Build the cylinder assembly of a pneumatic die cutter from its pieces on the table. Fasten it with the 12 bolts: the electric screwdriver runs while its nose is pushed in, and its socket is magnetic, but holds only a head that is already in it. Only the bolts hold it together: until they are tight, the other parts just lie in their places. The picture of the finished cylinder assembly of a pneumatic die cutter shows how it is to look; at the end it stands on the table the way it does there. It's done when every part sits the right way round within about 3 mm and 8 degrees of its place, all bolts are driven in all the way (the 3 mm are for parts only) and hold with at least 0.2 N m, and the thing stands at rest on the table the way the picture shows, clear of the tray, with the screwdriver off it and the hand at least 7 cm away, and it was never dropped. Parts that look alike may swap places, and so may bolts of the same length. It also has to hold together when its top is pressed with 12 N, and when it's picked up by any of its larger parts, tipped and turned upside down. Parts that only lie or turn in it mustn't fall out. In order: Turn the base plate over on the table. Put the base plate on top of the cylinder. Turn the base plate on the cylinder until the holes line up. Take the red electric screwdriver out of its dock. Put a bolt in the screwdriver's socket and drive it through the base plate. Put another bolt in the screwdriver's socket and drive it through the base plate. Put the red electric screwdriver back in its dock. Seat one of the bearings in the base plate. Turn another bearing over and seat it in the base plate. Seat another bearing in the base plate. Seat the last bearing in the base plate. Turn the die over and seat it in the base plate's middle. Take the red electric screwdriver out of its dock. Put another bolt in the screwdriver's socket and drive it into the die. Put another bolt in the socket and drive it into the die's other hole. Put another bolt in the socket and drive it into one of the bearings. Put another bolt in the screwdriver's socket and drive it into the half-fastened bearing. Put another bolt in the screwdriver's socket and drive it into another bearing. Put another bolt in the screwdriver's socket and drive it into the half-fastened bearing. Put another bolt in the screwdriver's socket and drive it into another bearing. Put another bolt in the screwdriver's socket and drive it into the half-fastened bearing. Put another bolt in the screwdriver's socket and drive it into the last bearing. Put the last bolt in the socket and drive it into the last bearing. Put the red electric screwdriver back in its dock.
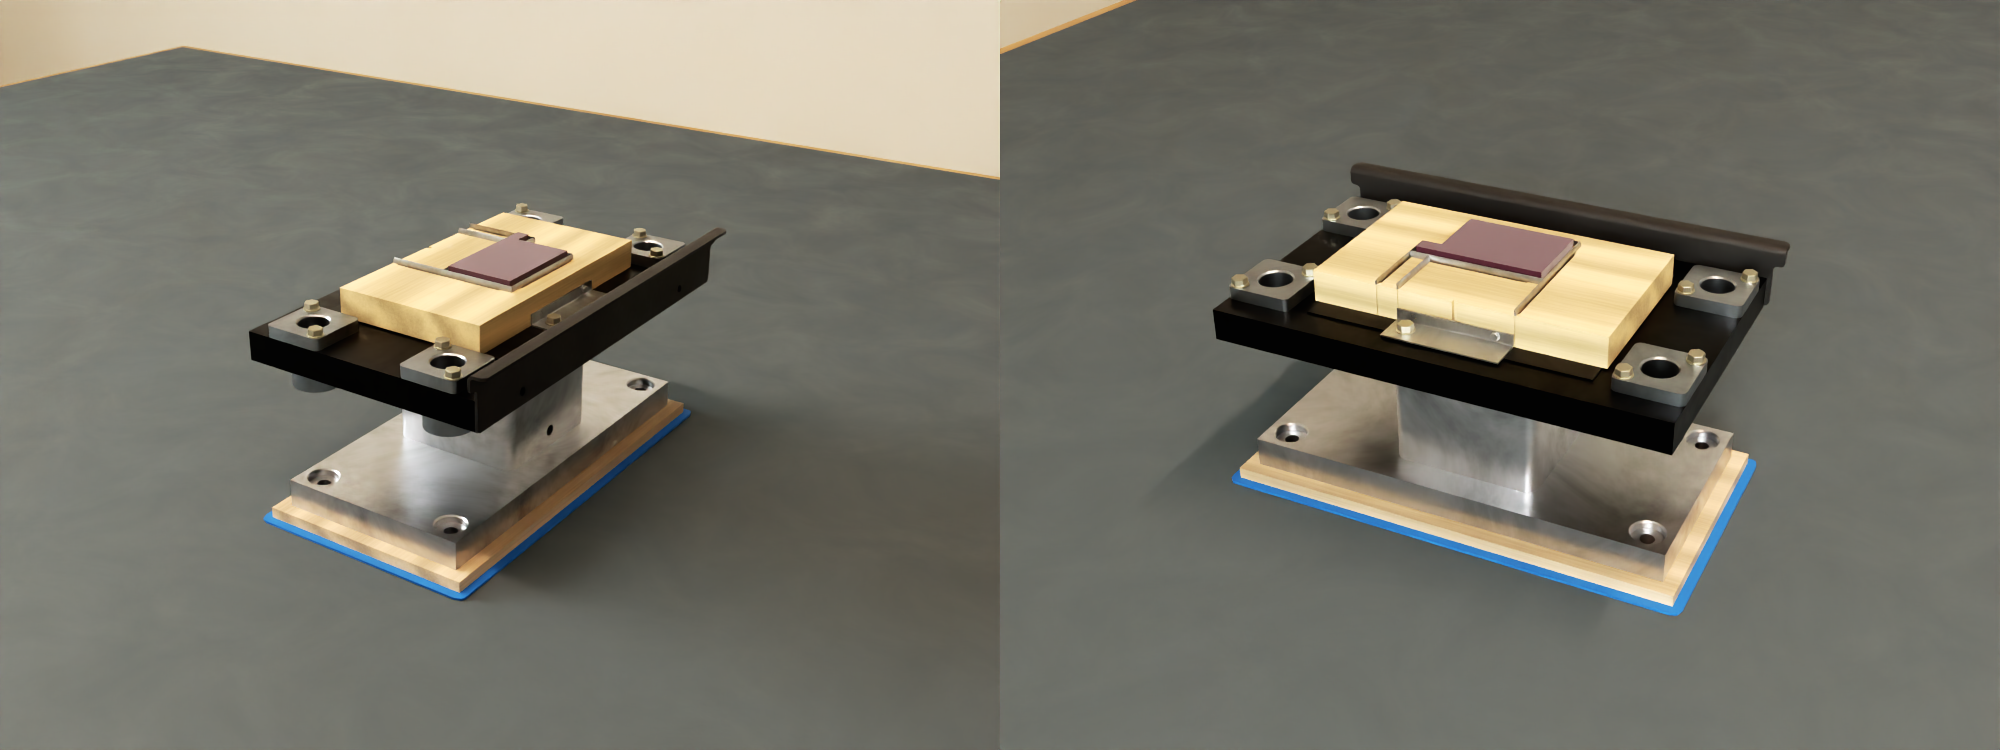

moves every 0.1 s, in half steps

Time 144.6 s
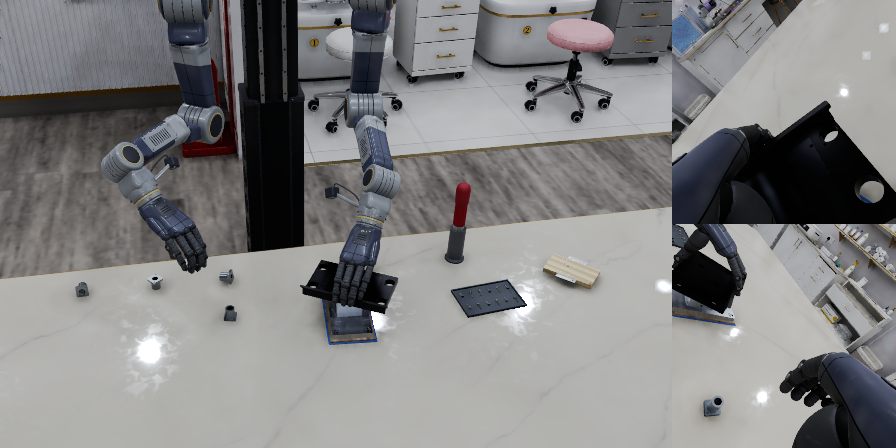C535 R427746576514598490579482441070t515505625i521589626m504589625r487590621l473591608e423712664 L512767581493599490533511594096t515514621i521381616m504387620r487382614l472391598e521712686

R545510506497490494500 L499488501
R568516506494484492500 L499482501r501505502
R583520504492482489500 L500474500m501511503
R590524506492480486500 L500468503499504499500
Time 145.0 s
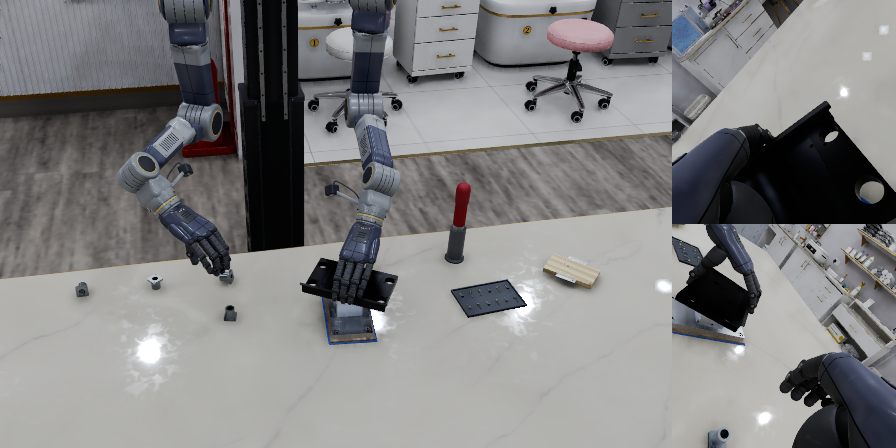C535 R441750576521597488583475450070t515505625i521589626m504589625r487590621l473591608e423712667 L512765581493599491533511594096t515514621i521381616m504387620r488382614l472391598e521712687

R593524506493480484500 L501472501499512499500t499461503
R592522502493480487500 L501482501497520500500
R585524500493480487500 L501490501499526501500i500518506
R576526503493482487500 L499494501500532500500
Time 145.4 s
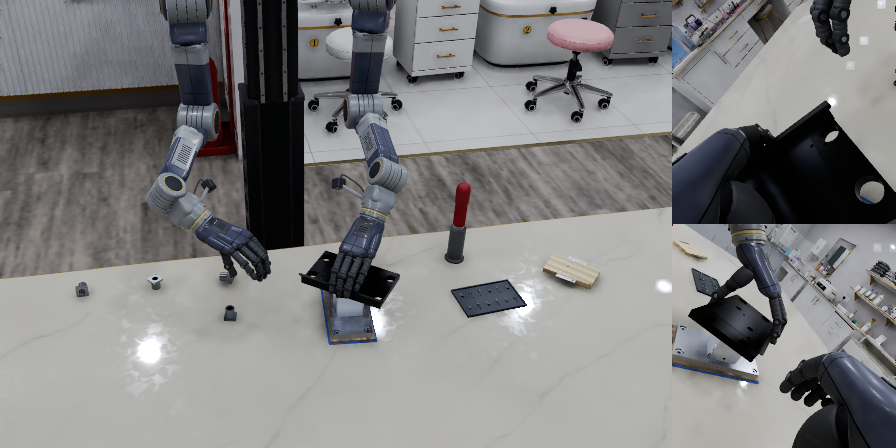C535 R461755576533594488587465465070t515505625i521589626m504589625r487590621l473591608e422712665 L512762581491599491545512588096t515514621i521381616m504387621r488382614l472391598e521712684

R557518503496488490500 L499494501499534499500
R534510506499492493500 L499494504499536499500
R514502506 L500494506499538499500r500506503
R504498504499498499500 L501494504497540500500
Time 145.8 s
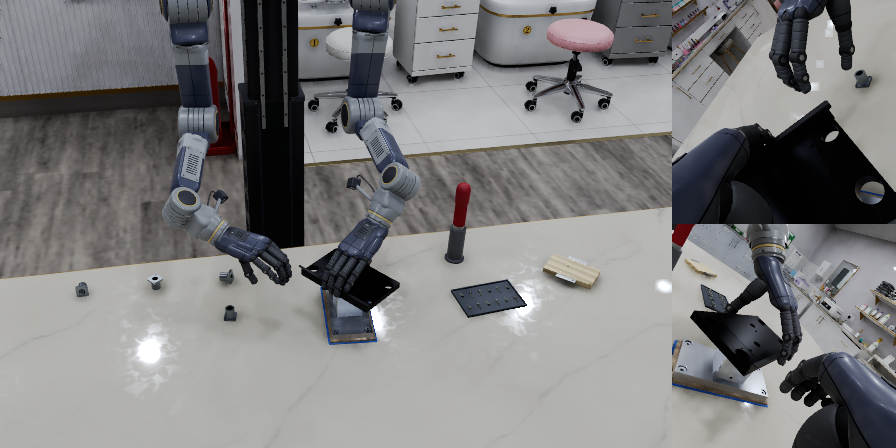C535 R470758577539592488587460471070t515505625i521589626m504589625r487590621l473591608e423712663 L512762581490599492568512572096t515515621i521382616m504387621r488382614l472391598e520711677

R500498503 L500494503499538501500e493490450
L500496503500536500500r500507503
L499498501499538499500m500511502
L501498501499540499500
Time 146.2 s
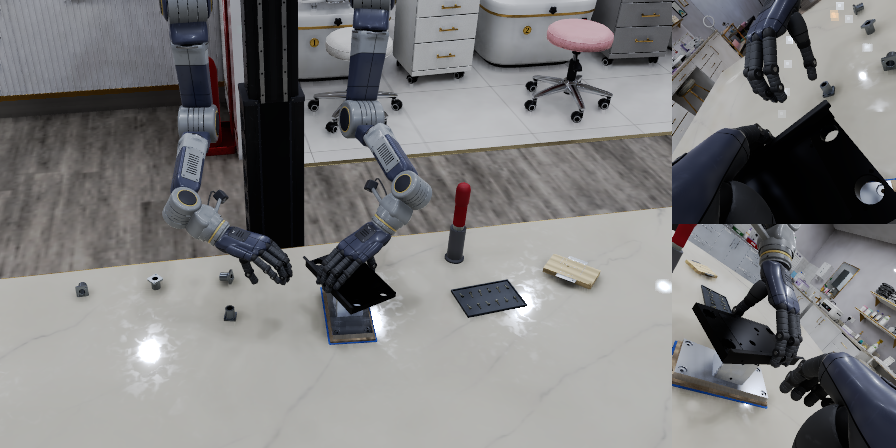C535 R470758577539591488587460472070t515505625i521589626m504589625r487590621l473591608e423712663 L512762582488599494586513550096t515515621i521382616m504387621r487383615l472391598e520709667

L499496501499540501500
L500496503499536501500i500517506
L500498503499534499500
L500496503499530499500
